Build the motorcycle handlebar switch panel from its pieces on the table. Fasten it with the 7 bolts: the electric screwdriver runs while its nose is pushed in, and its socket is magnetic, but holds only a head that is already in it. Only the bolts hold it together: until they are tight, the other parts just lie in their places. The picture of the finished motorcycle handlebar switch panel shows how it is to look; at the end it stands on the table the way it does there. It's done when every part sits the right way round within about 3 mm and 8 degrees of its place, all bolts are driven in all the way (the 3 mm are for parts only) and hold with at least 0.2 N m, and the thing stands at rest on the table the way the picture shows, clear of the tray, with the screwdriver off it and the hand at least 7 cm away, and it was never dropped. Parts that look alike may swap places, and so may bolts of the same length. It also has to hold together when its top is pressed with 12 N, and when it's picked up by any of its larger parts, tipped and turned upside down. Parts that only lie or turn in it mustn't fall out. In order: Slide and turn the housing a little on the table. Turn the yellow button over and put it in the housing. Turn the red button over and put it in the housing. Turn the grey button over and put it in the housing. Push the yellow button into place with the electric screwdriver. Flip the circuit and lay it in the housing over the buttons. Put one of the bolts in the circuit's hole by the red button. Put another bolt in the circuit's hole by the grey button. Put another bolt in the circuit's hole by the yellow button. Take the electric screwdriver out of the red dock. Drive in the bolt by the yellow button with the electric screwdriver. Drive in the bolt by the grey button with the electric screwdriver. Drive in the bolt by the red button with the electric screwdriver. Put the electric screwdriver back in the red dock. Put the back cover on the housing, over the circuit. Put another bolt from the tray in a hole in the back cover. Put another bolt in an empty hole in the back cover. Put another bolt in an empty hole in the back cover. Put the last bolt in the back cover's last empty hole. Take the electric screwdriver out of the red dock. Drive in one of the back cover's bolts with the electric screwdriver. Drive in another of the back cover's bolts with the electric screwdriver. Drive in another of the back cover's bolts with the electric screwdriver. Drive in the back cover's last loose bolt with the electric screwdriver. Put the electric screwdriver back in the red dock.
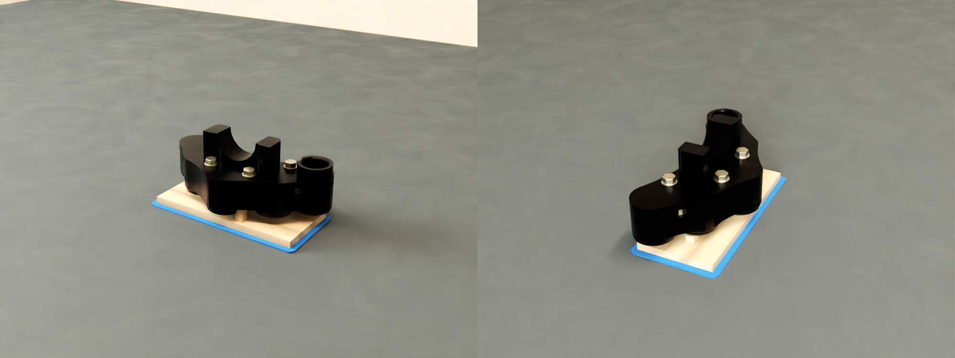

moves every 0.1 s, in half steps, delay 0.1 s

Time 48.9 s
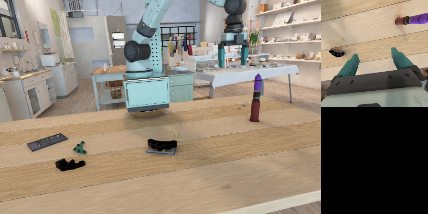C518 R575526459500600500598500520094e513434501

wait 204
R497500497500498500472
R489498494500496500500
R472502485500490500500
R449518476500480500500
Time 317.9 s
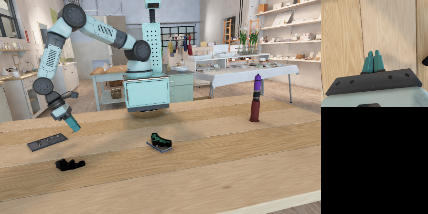C518 R404586451547587514529500404007e402467479

R620474481512508456500e494526490
R619480483512508456500
R618484481512506456500
R620486481512506456500
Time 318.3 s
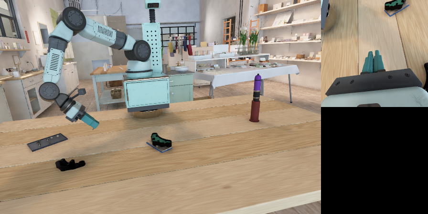C518 R433581446575564519524501403007e402473476

R613490479510508457500
R612492477510508457500e489568483
R609494476508506458500
R608494479508506458500
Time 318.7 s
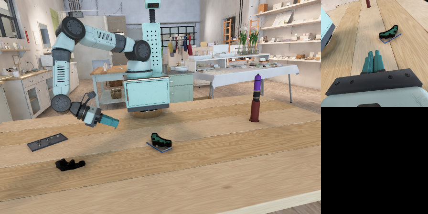C518 R453579442590540519520501402007e400486471

R601498482506508463500
R592502486506506467500
R574510491503504477500
R559518495502504484500
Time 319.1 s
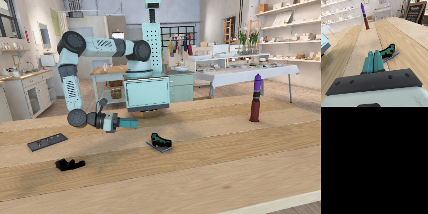C518 R474579438597515517517501401007e402500467

R539520499
R525518503
R512510502500500500500
hold
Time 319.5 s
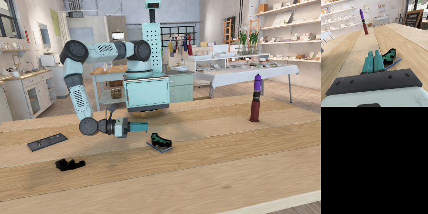C518 R481582438598511515515500401007e404506466

hold
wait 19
R503500501
R513502501
R522506500
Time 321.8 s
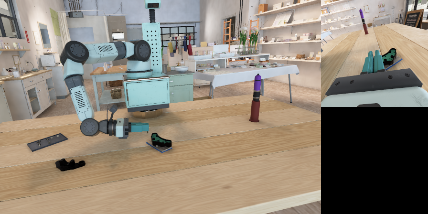C518 R482583438598511515515501401007e404506465

R524508501
R520510500
R513512501
R504514500
